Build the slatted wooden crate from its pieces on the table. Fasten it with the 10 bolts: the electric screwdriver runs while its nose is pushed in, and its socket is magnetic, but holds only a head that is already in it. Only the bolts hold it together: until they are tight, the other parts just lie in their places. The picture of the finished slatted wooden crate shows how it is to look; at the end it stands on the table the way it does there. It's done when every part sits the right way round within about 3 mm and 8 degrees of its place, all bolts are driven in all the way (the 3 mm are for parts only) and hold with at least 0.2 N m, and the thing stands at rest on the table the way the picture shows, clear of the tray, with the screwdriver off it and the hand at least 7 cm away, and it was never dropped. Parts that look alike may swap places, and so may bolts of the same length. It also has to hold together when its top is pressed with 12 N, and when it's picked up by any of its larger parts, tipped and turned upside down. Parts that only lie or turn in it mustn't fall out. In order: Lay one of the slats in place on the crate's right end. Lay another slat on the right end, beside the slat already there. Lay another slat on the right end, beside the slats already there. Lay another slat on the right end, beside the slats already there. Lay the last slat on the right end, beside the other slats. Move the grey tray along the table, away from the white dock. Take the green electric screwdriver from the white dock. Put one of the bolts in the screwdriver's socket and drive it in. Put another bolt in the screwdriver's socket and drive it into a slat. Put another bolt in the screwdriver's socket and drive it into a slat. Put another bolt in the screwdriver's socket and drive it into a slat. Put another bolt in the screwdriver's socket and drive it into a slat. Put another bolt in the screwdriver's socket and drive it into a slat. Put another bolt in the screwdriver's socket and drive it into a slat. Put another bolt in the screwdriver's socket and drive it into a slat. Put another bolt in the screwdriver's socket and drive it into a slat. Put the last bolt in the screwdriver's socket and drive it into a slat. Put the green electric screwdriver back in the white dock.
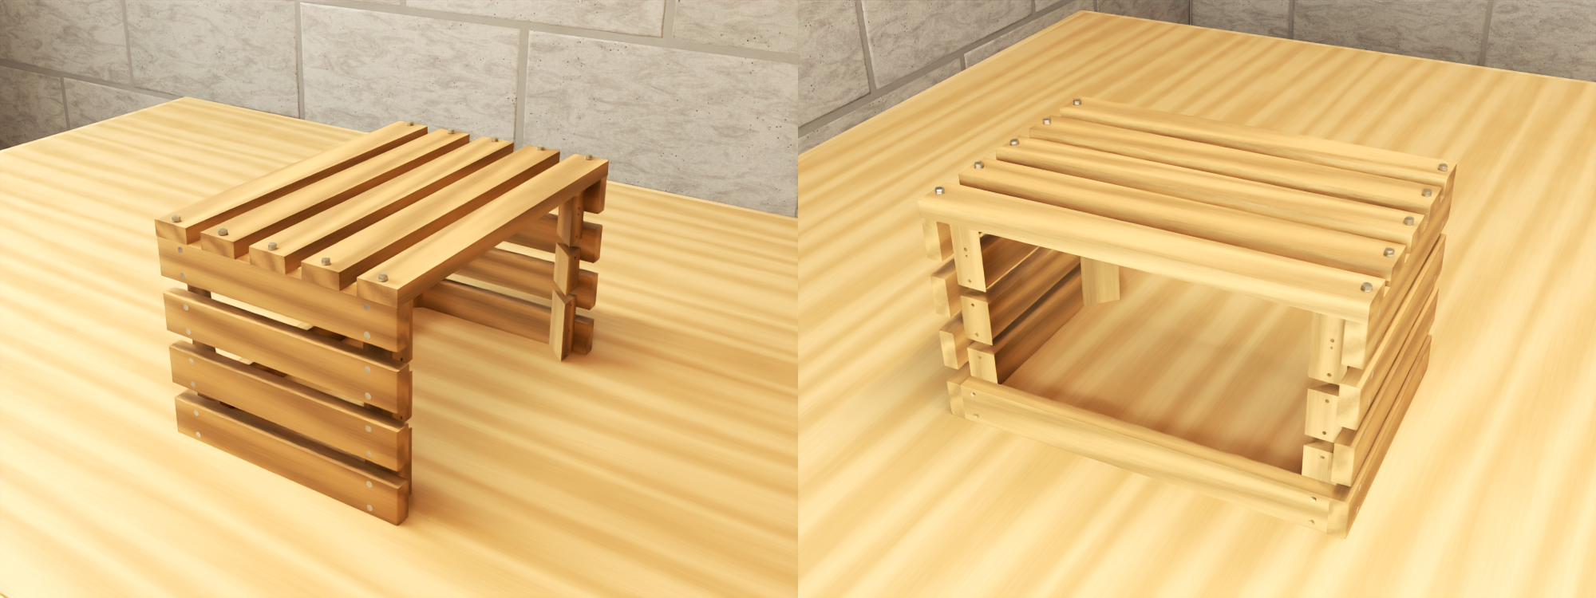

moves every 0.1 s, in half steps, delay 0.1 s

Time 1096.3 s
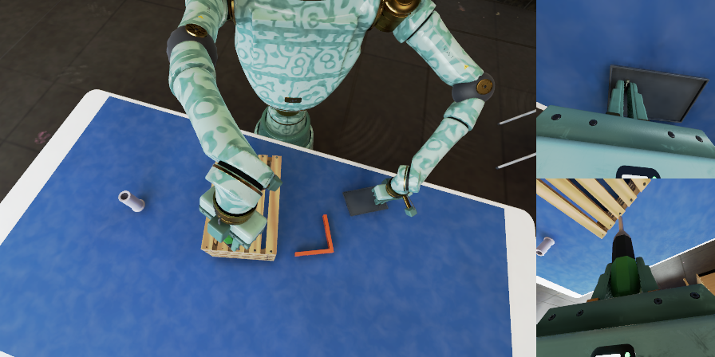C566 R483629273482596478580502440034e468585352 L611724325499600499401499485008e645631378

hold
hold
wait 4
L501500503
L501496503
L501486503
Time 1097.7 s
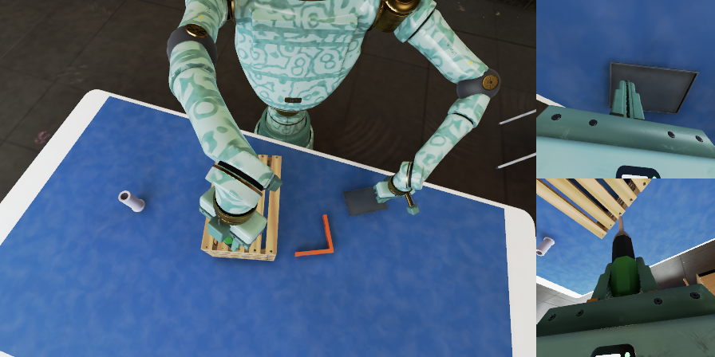C566 R483629273482596478580502440034e468585352 L610718325499600496400499492001e648627379

L484472498485530501500
L482472496485532501500
L480472497484532503500
L482470497483532504500
L482470497483532504500
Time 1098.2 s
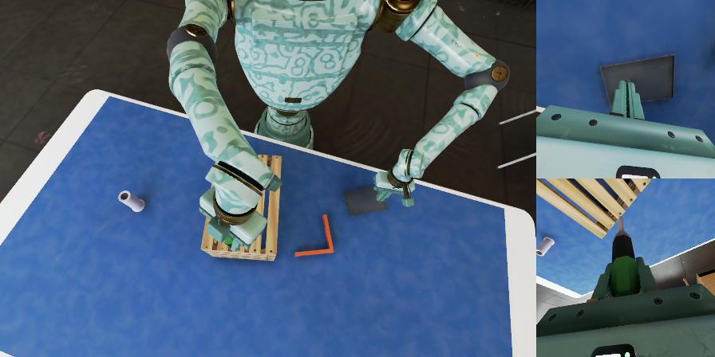C566 R483629273482596478580502440034e468585352 L604710324495598482402499521001e652623383

L480472497485532505500
L477472498485534507500
L479472499485534507500
L478470501486532510500
L478470501488532510500
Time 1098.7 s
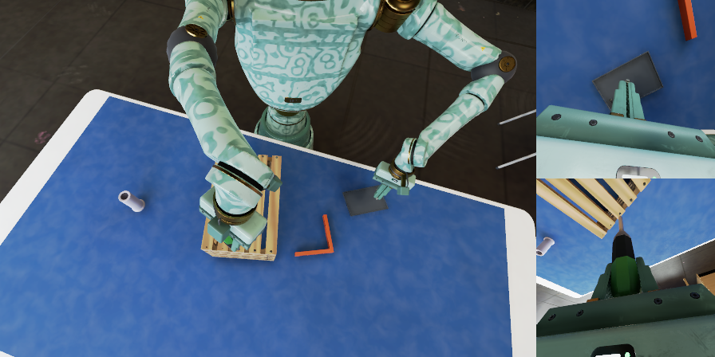C566 R483629273482596478580502440034e468585352 L599702323482594472414499550001e655621388

L478472501488532510500
L478472501488532510500
L477470500487532512500e509486510
L478470502489532513500
L477472504491534514500
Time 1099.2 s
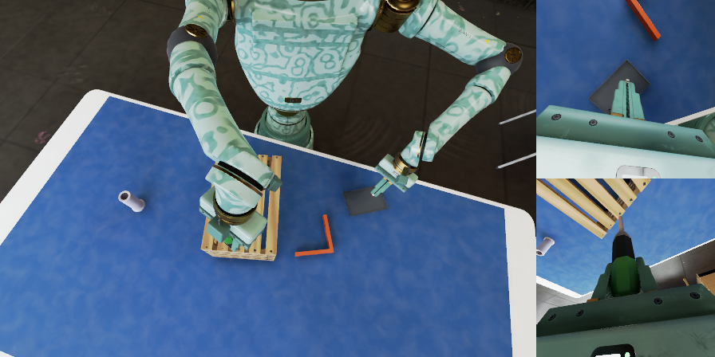C566 R483629273481596478580502440034e468585352 L592694323464588469433498574001e658618391

L478472502491534514500
L478470502491532514500
L479470505493532514500
L478472507494532517500
L476470506494534517500
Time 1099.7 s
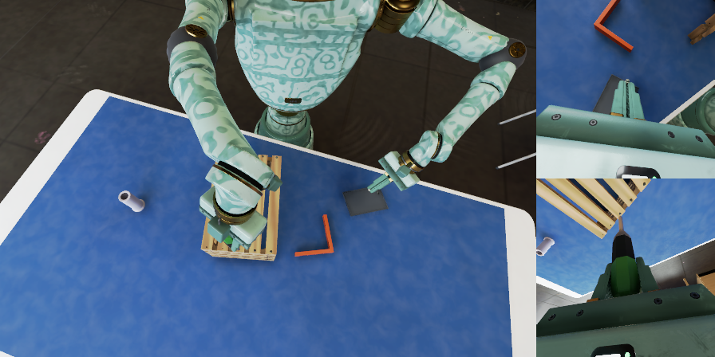C566 R483629273482596478580502440034e468585352 L586686324445580477458498591001e658617392

L479470505494532515500
L479472505495530513500
L483478504496524511500
L490484503497516509500
L495492502
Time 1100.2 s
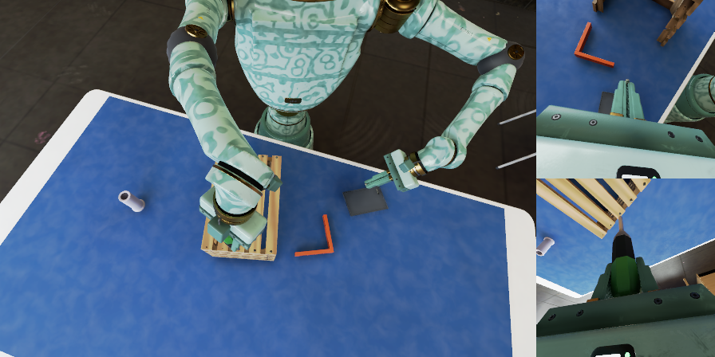C566 R483629273482596478580502440034e468585352 L581679326431572490483498599001e657618390

hold
hold
hold
hold
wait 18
R504496506498496499500
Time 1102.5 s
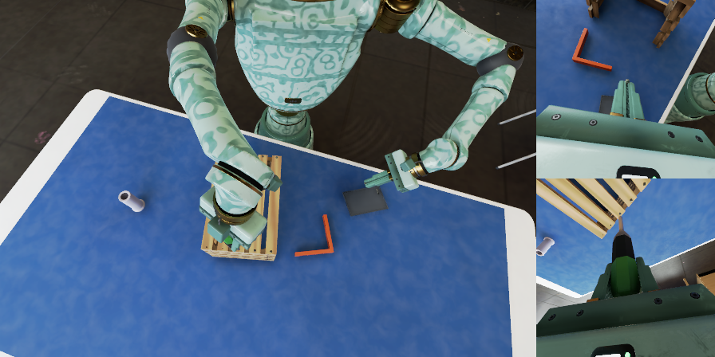C566 R483629273482596478580502440034e468585352 L581679326430571490485498599001e657618390

R513498511497492497500
R527498521494486493500
R540498530490480492500
R551498536489474489500
R557500541488470487500
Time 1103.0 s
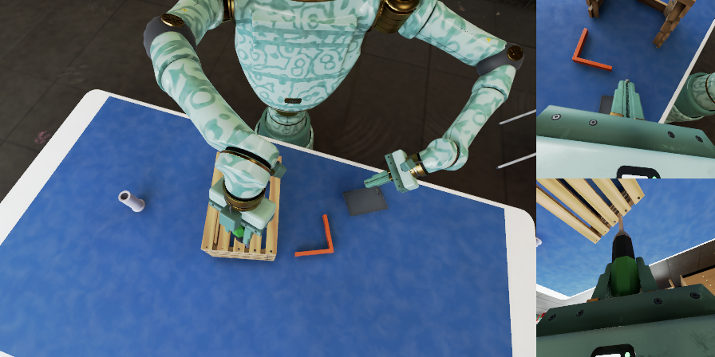C566 R492630278491595469588493454034e456581355 L581679326430571490485498599001e657618390

R557500541488470485500
R557500541488470485500 L499498502
R557500541490470486500
R557500541490470486500
R555500542491472484500
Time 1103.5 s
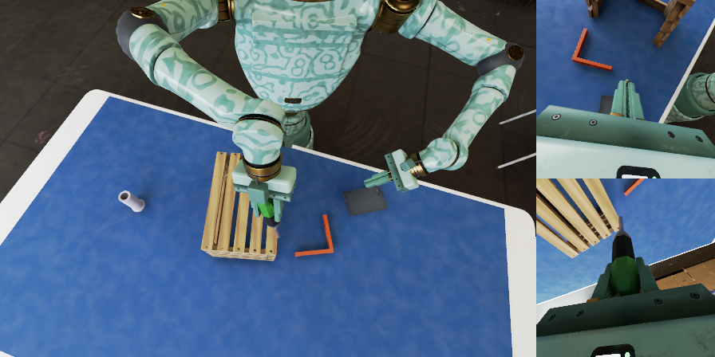C566 R506631287511591460595479478034e447581357 L581679326430571490485498599001e657618390

R553500541493472485500e477510504
R553500541493472485500
R553502541496472483500
R551502540496472483500
R550500538496474483500
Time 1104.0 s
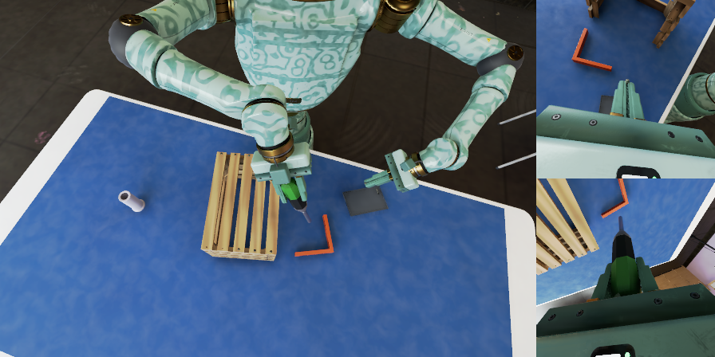C566 R521633297534585460593464505034e441585357 L581679326430571490485498599001e657618390

R550498538496476483500
R547500539497476486500
R546502538497474486500
R546502536497476484500
R546502538499476485500
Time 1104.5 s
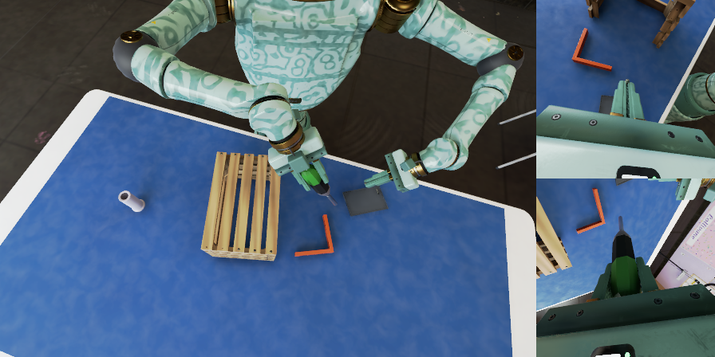C566 R534634306554577467584453527034e439592356 L581679326430571490485498599001e657618390

R544500538501476485500
R542500537501478485500
R539502532500480487500
R537508527500484489500
R533516521501490492500
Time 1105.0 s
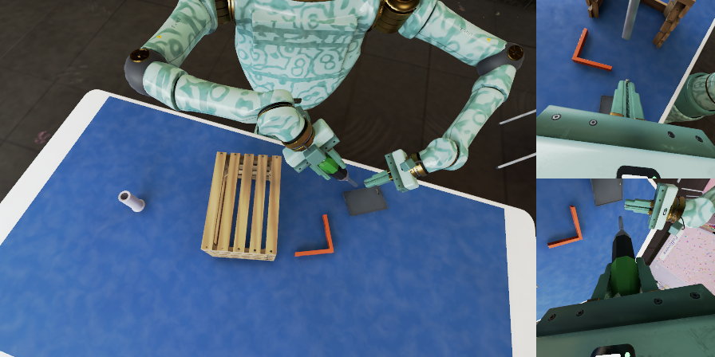C566 R547636315569569481569443544034e442602354 L581679326430571490485498599001e657618390

R525516514
R514510507501498498500
R507506505
hold
hold
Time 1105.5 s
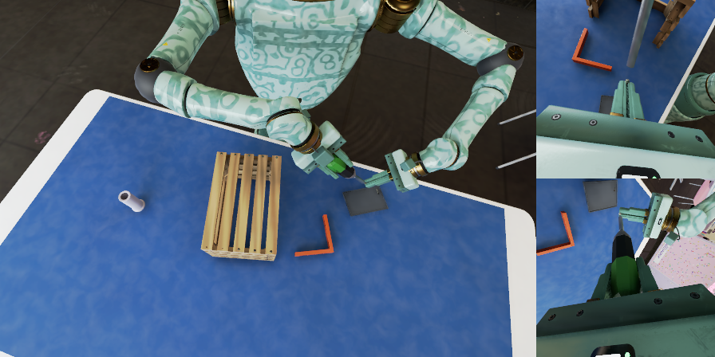C566 R551639317571568483567441545034e444604353 L581679326430571490485498599001e657618390

R499496502
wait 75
R499498502
R503502503
R505506504
R507506505e504498500
R509506505
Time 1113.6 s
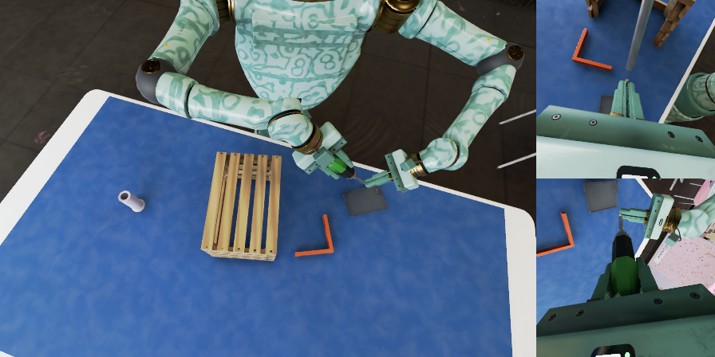C566 R552641317571568483567441545034e445605353 L581679326430571490485498599001e657618390

R509506505
R507508505
R507506503 L500496500
R506502500
R502500501 L501498503
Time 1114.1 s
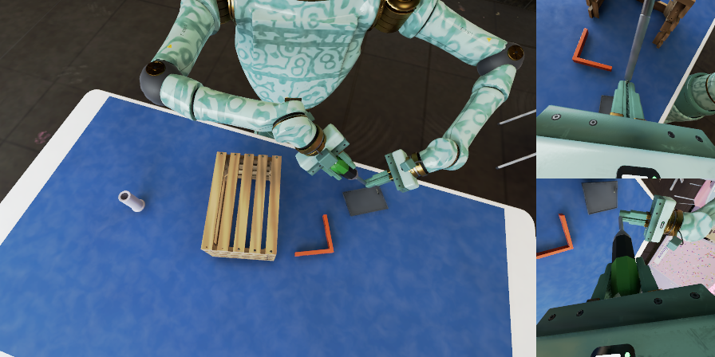C566 R555643318571568483567441545034e447606352 L581679326430571490485498599001e657618390

R498498506
R497498509
R497498507
R499500502
R499500497
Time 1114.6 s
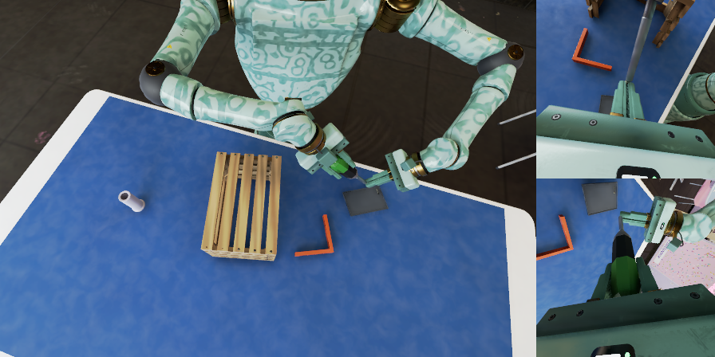C566 R554643319571568483567441545034e447606352 L581679326430571490485498599001e657618390

R500500496
R500498496
R502496501
R502496505
R505494508
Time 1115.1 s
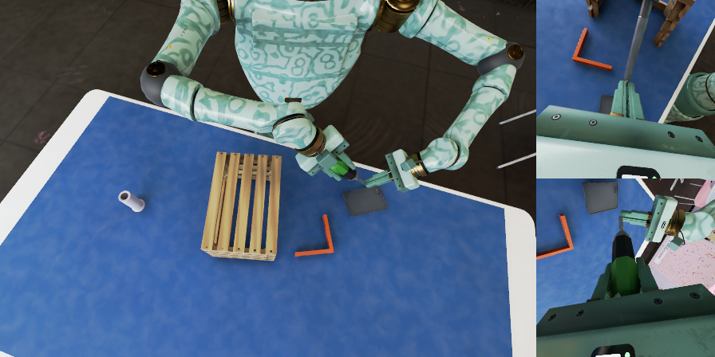C566 R554643318571568483567442545034e447606352 L581679326430571490485498599001e657618390

R504494508
R500498504
R496500500
R494502498
R494502498
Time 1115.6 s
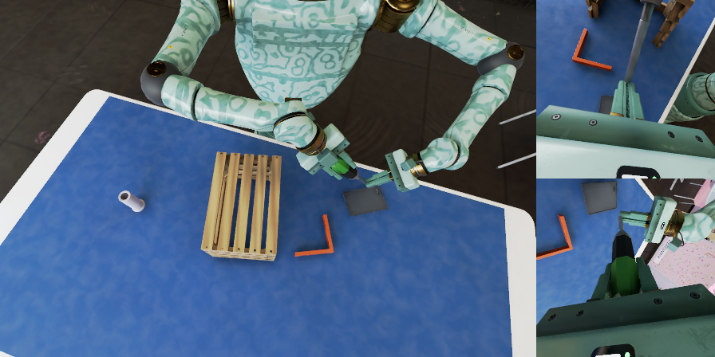C566 R555644318571568483567441545034e447606352 L581679326430571490485498599001e657618390

R497498501500500500500
R501494503
hold
hold
hold
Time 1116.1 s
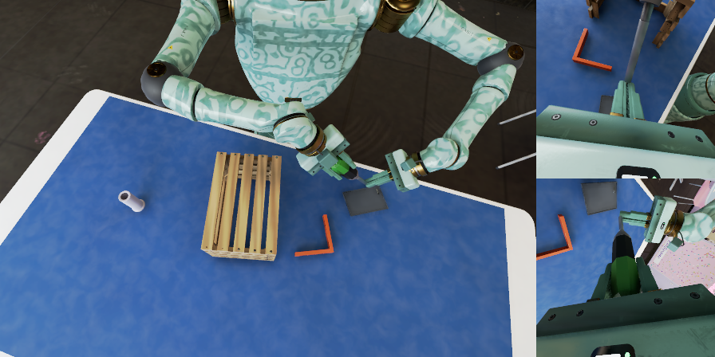C566 R555644318571568483567441545034e447606352 L581679326430571490485498599001e657618390

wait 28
L499500502500502500514
L499500502500502500507
hold
hold
hold
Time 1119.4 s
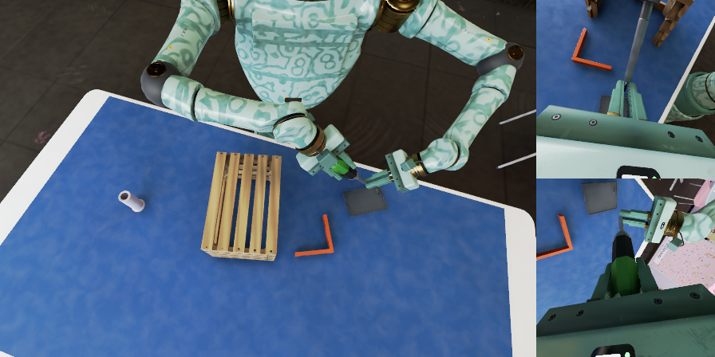C566 R555644318571568483567441545034e447606352 L581679326430570491486498599007e657618390

hold
L502498501
R497494501 L507492503501498498500
R491488501 L514488503501496498500
R482480497500500500500 L518490504501492496500
R472476490499500504500 L522496504502486494500
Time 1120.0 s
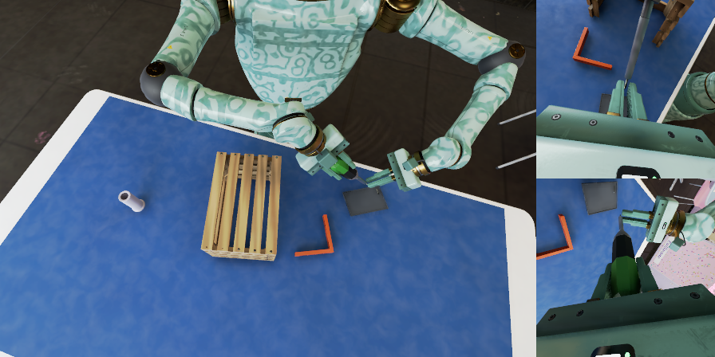C566 R553642318571568483567441545034e446605353 L583677326431571490484498599007e658617392

R456474480497498507500 L522508504502478490500
R443472470498496512500 L521518506503472486500
R430474463497496514500 L519522505506468485500
R426476458496496518500 L521526506506466485500
R426480453495496519500 L521526508507466486500
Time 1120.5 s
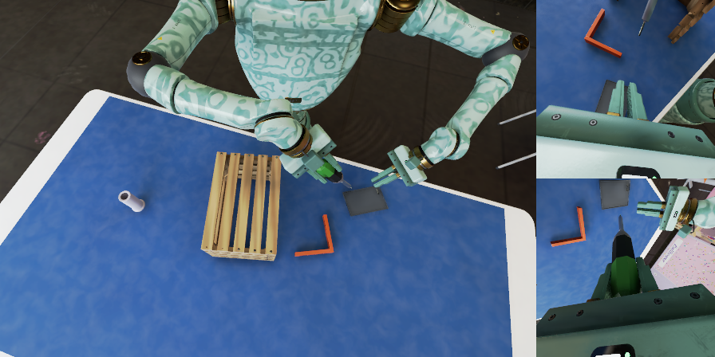C566 R541637312565574484571448548034e441601354 L588681326441578479463498593007e660615396

R424478452495496519500 L521528508508466484500
R424478452496496518500 L519528505510466485500
R421478454495496519500 L519530507509466486500
R421478454495496519500 L520528510511466487500
R424478452495496519500 L520526510511466487500
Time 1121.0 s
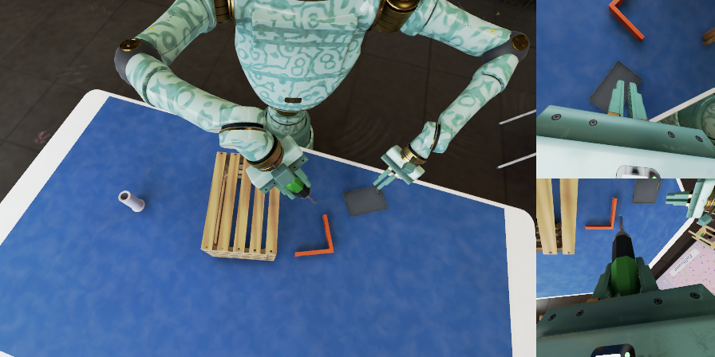C566 R519631298550585483577465553034e437595356 L594690328463588469434498575007e660616396

R424480452495496519500 L520526510513466488500
R423484454495496519500 L520528510512464490500e494502483
R423486454495496519500e511480500 L520528510514464490500
R423490454494496521500 L519526511514466490500e489508483
R423492454492496521500 L521526512514466490500
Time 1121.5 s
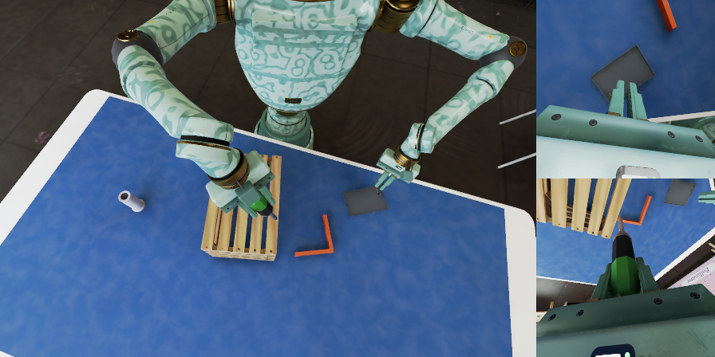C566 R498627285535592482579481558034e440590356 L600697329482594471413498549007e658617392

R423498454492496521500 L520530514515466493500
R427498456493496519500 L519526511515466493500
R437504462494496517500 L517526513517466496500
R451510471495498513500 L516526514517466496500
R466512481497498509500 L516526514517466496500
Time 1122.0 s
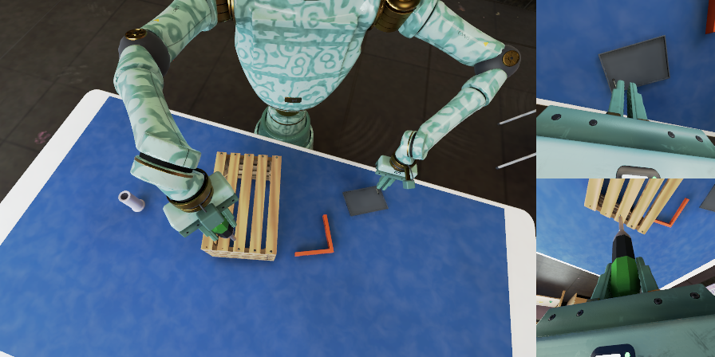C566 R480627274520595478579498562034e445590355 L606706332495598482402498519007e655621388

R482510491 L516526514516468497500
R494506498 L517526513515468499500
R499500502 L515528512515470499500
L511530511513474500500
L508532507508482501500
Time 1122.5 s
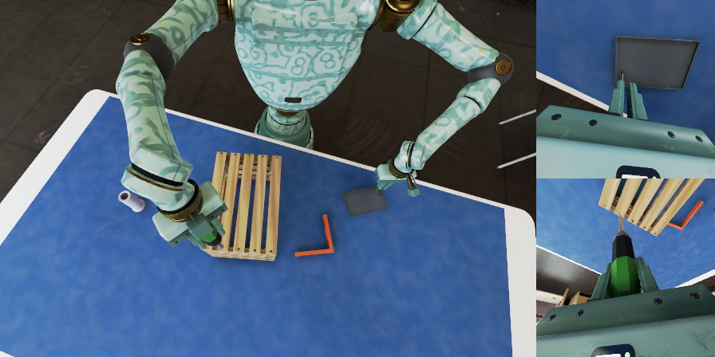C566 R477630272518596477578501562034e445592354 L610714335500600496401499489007e653624386

L504532506504490500500
L501524503
L499516502
hold
hold
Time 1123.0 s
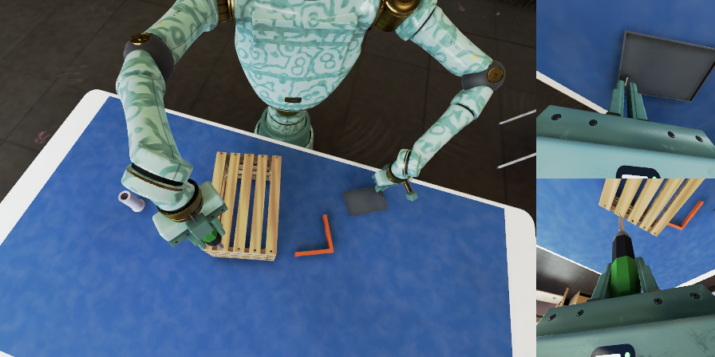C566 R477630272518596477578501562034e445592354 L611720336500600499402500483007e651627385

hold
hold
hold
hold
hold
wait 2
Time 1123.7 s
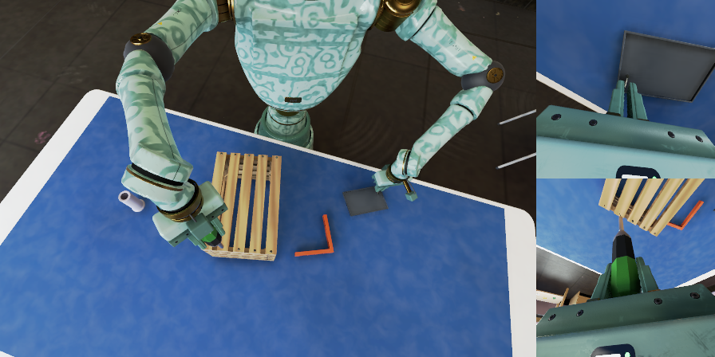C566 R477630272518596477578501562034e445592354 L611720336500600499401500483007e651627385

hold
hold
hold
hold
hold
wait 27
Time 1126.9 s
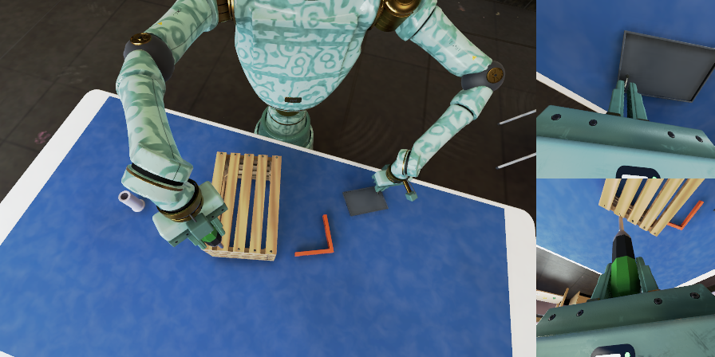C566 R477630272518596477578501562034e445592354 L611720336500600499401500483007e651627385

hold
hold
hold
hold
hold
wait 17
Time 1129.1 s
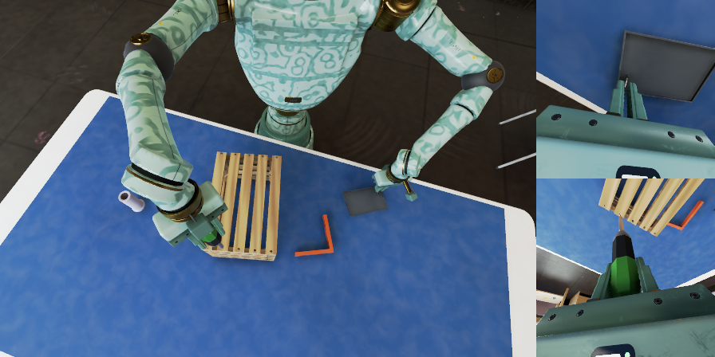C566 R477630272518596477578501562034e445592354 L611720336500600499401500483007e651627385

hold
hold
hold
hold
hold
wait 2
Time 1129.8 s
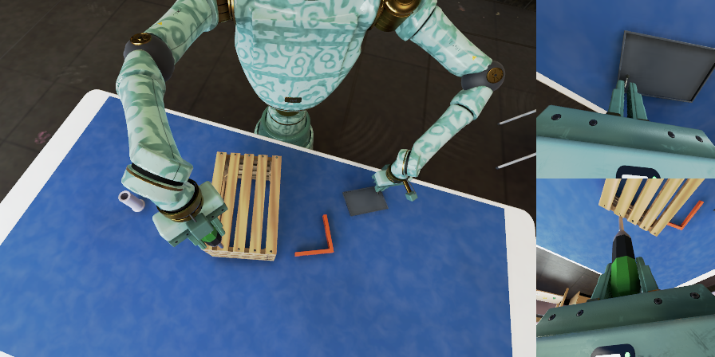C566 R477630272518596477578501562034e445592354 L611720336500600499401500483007e651627385

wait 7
R499496502
R497498501
R497502501
R497506501
R499506502
R499506502
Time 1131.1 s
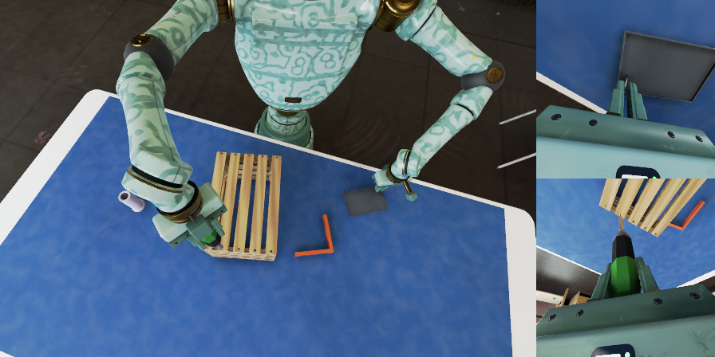C566 R476632272518596477578501562034e445593354 L611720336500600499401500483007e651627385

R499504504
hold
hold
hold
R501496503
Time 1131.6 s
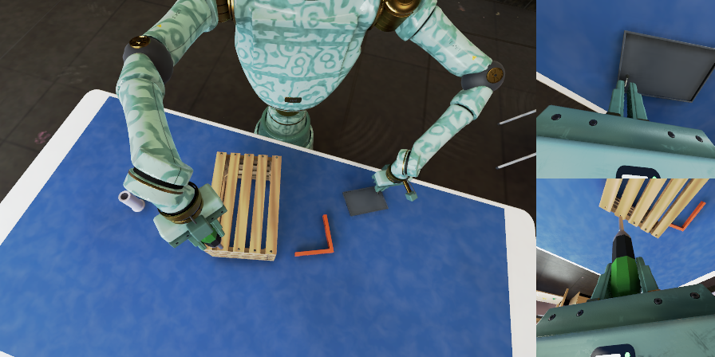C566 R476633272518596477578500562034e444593354 L611720336500600499401500483007e651627385

hold
hold
hold
hold
hold
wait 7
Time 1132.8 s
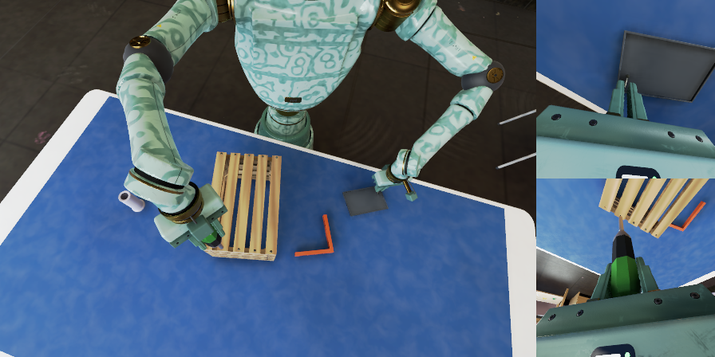C566 R476633272518596477578501562034e444593354 L611720336500600499401500483007e651627385

hold
hold
hold
hold
hold
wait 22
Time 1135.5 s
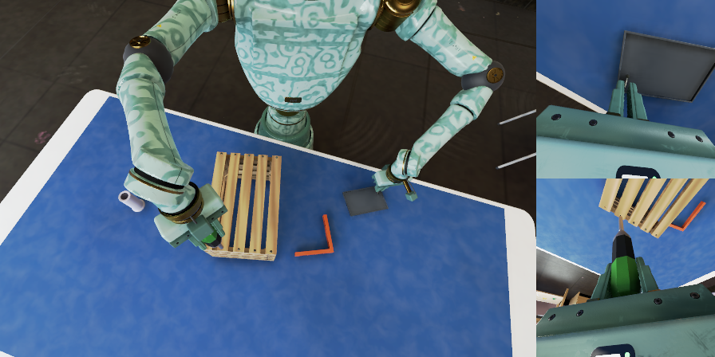C566 R476633272518596477578501562034e444593354 L611720336500600499401500483007e651627385

hold
hold
hold
hold
hold
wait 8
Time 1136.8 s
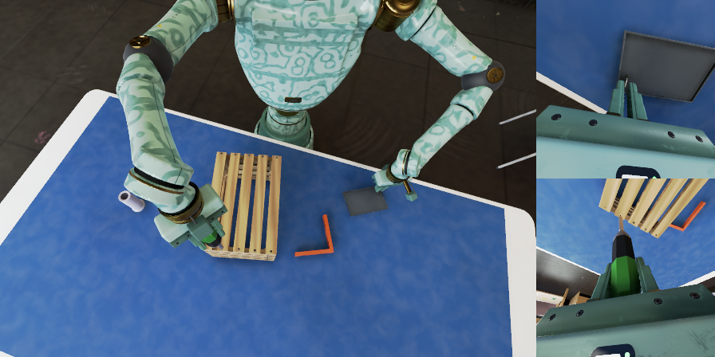C566 R476633272518596477578501562034e444593354 L611720336500600499401500483007e651627385

hold
hold
hold
hold
hold
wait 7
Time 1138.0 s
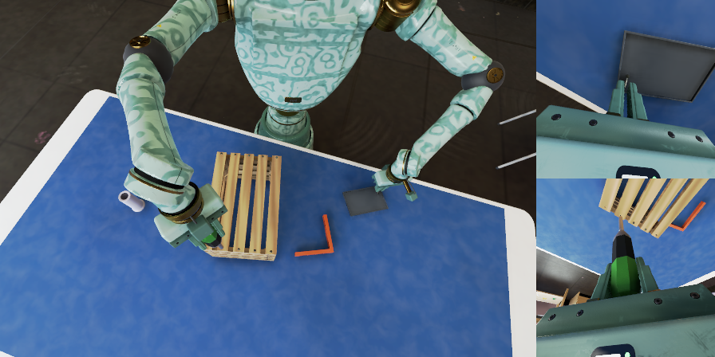C566 R476633272518596477578501562034e444593354 L611720336500600499401500483007e651627385

hold
hold
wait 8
L500500500
R499500502 L501504496
R500502500 L502506494499498502500
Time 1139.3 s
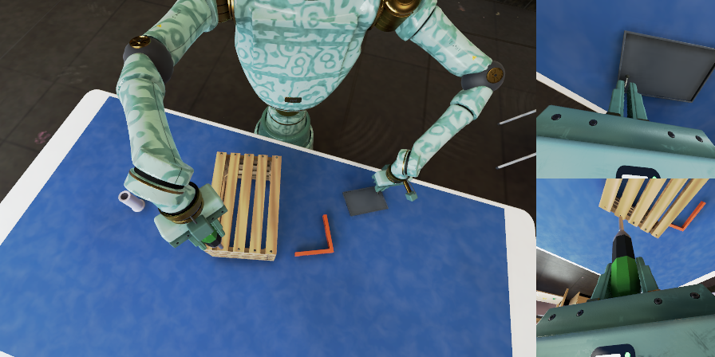C566 R476633272518596477578501562034e444593354 L611721336500600499401500483007e651628384

R500504500 L501508492
R501506503 L500510494
R499508502 L499510497
R499506502 L500508500
R499504502
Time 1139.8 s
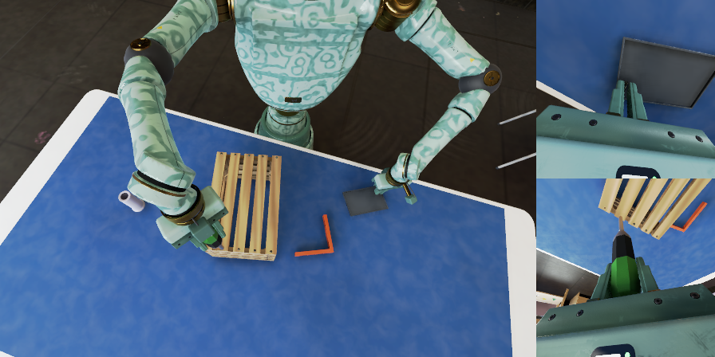C566 R476635272517596477578500562034e444594354 L611723334499600499402499482007e650629384

R501504503 L502502501500500500493
R499508502
R499510502
hold
hold
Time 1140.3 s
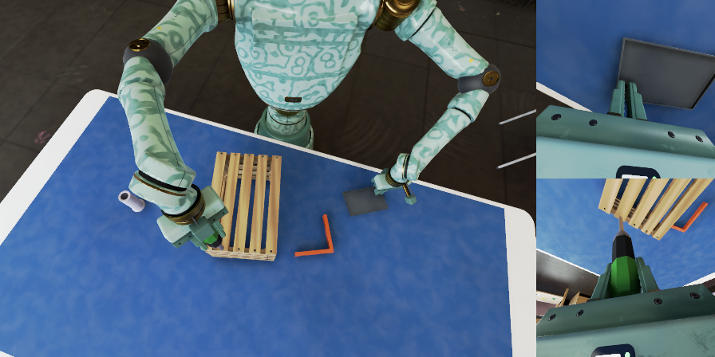C566 R476636272518596477578501562034e443595354 L612723334499600499402499482006e650629383

R500506500 L500500500
L500496500
L498490499
R500506500 L493486495
L488492493e495494485
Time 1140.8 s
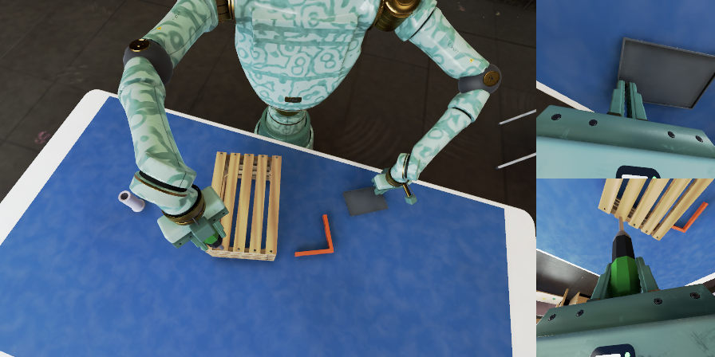C566 R476636272517596477578501562034e443595354 L611722334499600499402499482006e650629383

Re500498500 L486502491
L490508492
R500506500 L494510498
L499508502
L500504500500500500514
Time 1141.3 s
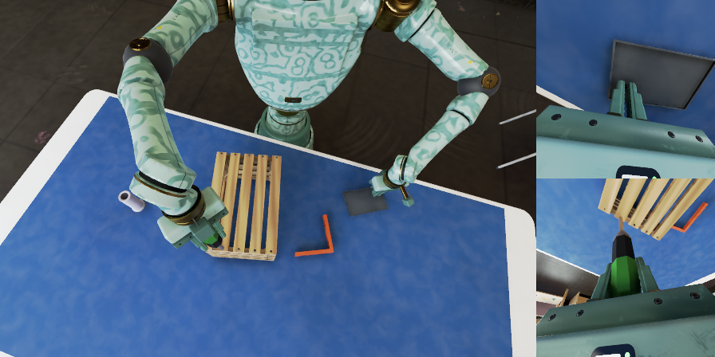C566 R476637272517596477578501562034e443595354 L609723333499600499402499482006e648629381

L500502500500500500503
hold
hold
L500496500
L501490503
